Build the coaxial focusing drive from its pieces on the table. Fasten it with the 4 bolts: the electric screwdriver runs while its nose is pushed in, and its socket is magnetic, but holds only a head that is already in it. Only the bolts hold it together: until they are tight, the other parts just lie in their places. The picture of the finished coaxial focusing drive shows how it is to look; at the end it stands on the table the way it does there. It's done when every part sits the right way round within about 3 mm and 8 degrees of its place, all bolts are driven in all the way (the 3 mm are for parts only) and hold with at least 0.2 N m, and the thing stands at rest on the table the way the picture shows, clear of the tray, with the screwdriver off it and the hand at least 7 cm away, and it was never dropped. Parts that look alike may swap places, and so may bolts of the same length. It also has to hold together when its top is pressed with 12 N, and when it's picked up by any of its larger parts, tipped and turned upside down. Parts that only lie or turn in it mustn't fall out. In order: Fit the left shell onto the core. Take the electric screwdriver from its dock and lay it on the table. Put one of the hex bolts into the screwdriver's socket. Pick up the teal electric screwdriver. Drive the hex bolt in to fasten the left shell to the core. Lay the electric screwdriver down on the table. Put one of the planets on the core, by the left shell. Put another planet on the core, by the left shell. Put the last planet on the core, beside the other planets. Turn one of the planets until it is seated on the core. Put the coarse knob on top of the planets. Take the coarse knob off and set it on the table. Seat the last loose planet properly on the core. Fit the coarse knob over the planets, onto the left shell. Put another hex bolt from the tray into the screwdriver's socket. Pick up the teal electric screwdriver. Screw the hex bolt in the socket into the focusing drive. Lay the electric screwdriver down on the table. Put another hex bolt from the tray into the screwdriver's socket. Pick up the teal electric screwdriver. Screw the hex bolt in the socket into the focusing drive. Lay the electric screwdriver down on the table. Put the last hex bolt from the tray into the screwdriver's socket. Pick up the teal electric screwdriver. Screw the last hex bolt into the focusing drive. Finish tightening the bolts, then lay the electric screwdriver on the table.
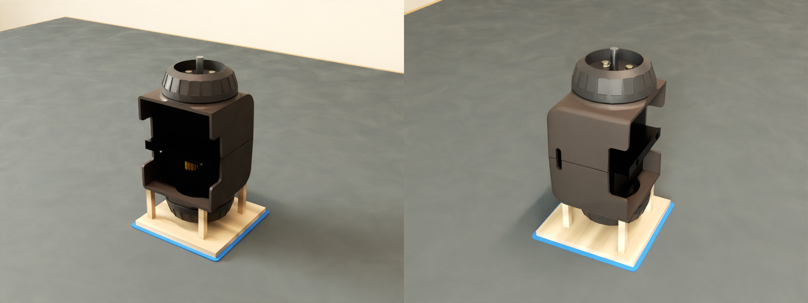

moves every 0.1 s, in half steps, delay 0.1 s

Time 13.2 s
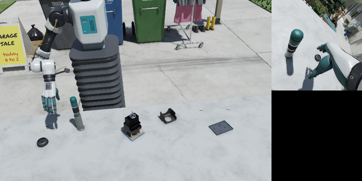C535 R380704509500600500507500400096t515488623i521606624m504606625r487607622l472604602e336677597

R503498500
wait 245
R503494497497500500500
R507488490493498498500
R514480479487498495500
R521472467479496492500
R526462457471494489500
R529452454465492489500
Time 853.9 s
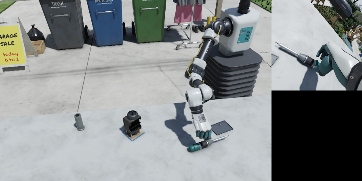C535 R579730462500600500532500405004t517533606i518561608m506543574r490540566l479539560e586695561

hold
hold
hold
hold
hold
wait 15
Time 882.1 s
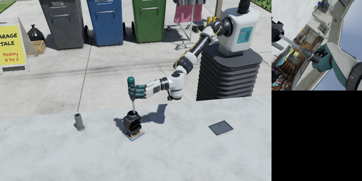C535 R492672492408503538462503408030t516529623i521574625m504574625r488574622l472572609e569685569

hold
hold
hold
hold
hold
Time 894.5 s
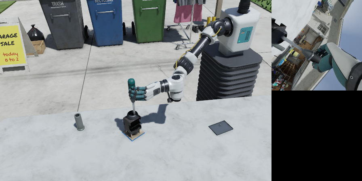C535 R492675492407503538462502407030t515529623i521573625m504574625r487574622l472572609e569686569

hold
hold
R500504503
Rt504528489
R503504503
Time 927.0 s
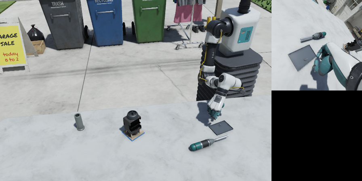C535 R608737504500600500436500423003t518534606i518560608m506543572r490540564l479539558e616725594

Rl500500501
R501498501
hold
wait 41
R503498500t500498500i500502500
R507508496
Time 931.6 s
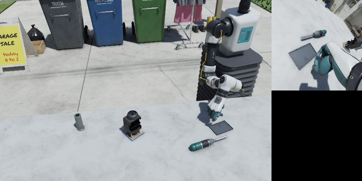C535 R609739504500600500435500424004t517534607i518561608m506543574r490540566l479539560e617726595

R513518491499502499500
R516530485
R516534482499502499500
R513532485500502500500
R509524492
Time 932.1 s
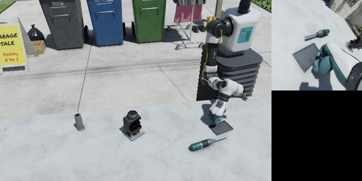C535 R611745501500600500434500425006t517532607i518563608m506543574r490540566l479539560e620726595

R506518497
R503514500
hold
R501500501
hold
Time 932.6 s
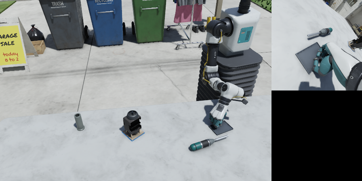C535 R612749500500600500433500425006t517532607i518563608m506543574r490540566l479539560e622726595

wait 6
R501500501i499500500
R501502501
R500504503
R500506503
hold
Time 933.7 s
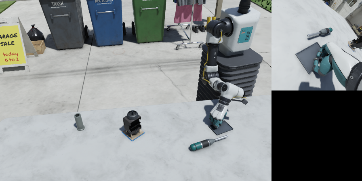C535 R612750500500600500433500425006t517532606i518562607m506543574r490540566l479539560e622726595

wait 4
Ri499501501
hold
Rt500499500
hold
Rt500504500i500497501
Rt501506498i501496498m500500499r500500499l500500499
Rt501511495i502491495m500500497r500500497l501500497
Rt502514492i503487493
Rt501512494m500500497r500500497l501501497
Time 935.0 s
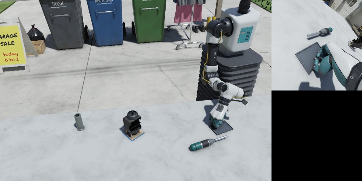C535 R612750500500600500433500425000t518537604i519557605m506543573r490540565l479539559e622726595

R501502501t500508497i500494498m500500497r500500497l501500497
Rm500500497r500500497l500500498
Ri500494499m500500497r500500497l500500498
Rt501508497i501492498m500500497r500500497l500500498
Rt501510496i501491497m500500497l500501498
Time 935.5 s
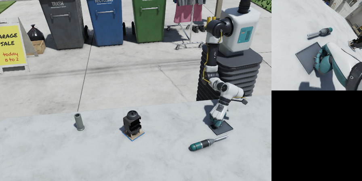C535 R612750500500600500433500425000t518542603i520553604m506544568r490540560l479539554e622726595

Rt502511495i501490496m500500497r500501498l500501498
Rm500500497
Rt502511494i501489495m500501498l500501499
Rr499501499l500501499
Rt502512493m500501499
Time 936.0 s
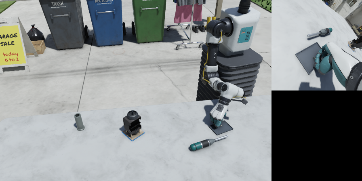C535 R612750500500600499433500425000t517542604i519553605m506544563r491540557l478541552e622726595

Rr499501499
Rr500502499
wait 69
Rt502510494i502491495m500500501r500500501l500500501
Rt501502498i500498499m500499505r500499504l501499503
R503496503t500494502i499506502m500499509r500498508l501498507
R503480503t500491503i498508503m500499509r500498507l500499504
R501468501500496500500t500492503i499507503
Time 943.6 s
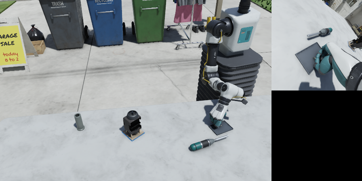C535 R612750500500600500433500425000t517541604i519554605m506544568r490541560l479540554e622726595

R501462499499490501500r500500502l500500502
R500470500500482500500i500501500m500500502r500500502l500500502
R501480499500472500500
R501490499500464500500l500500501
R501492499500460500500l501499501
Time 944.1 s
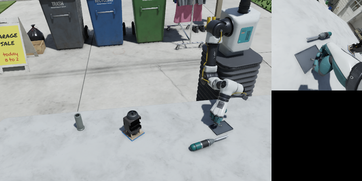C535 R612744500500600500442500419004t517533607i518561608m507543574r490540566l478540558e619726594

R501492499500460500500
R501492499500458500500
R503492497500458500500
R501492499500458500500
R501492499499458499500
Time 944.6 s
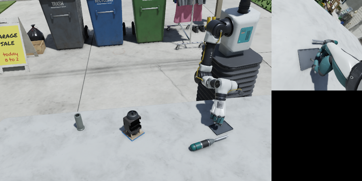C535 R612743499500600500472500404004t517533607i518561608m507543574r490540566l479539559e608724596

R501492499499460499500
R503492497499458499500
R503492497500458500500
R501492499500458500500
R501492499500460500500
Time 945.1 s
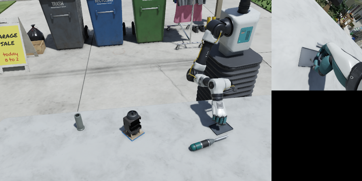C535 R612742498500600500507500400004t517533607i518561608m507543574r490540566l479539559e595720596

R501492499500460500500
R502492496499458499500
R502492496499458499500
R503492497499458499500
R503492497500458500500
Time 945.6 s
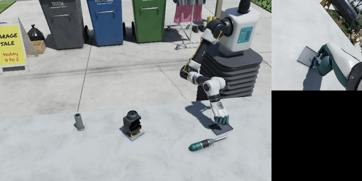C535 R612740497500600500540500408004t517533607i518561608m507543574r490540566l479539559e583713593

R503492497500458500500
R501492499500458500500
R501494499500460500500
R501492499500460500500
R503494497500458500500
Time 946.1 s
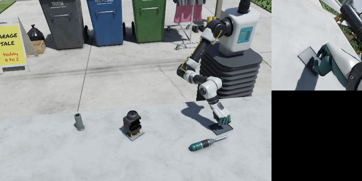C535 R613739496500600500569500428004t517533607i518561608m507543574r490540566l479539559e578708588

R503492497500458500500
R502492496500458500500
R503492497500458500500
R501492499500458500500
R503492500500458500500
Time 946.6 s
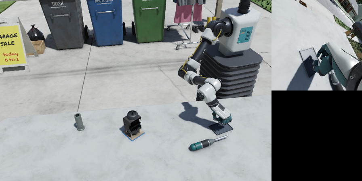C535 R613739495500600500589500455004t517533607i518561608m507543574r490540566l479539559e579705581

R501492499500460500500
R503492497500460500500
R501492499500458500500
R501492499500458500500
R503492500500460500500
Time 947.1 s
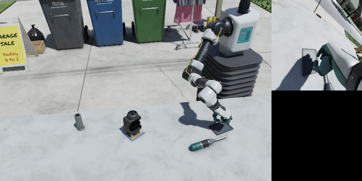C535 R613738494500600499599500488004t517533607i518561608m507543574r490540566l479539559e585704572

R504494499501466501500
R503498500501472501500
R501504501501480501500
R501512501500488500500
R501512501
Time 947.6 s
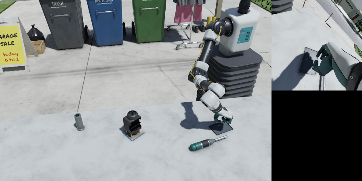C535 R613738494500600500599500515004t517533607i518561608m507543574r490540566l479539559e592703564

R501508501
hold
hold
hold
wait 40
R501502507t500498500i500502500
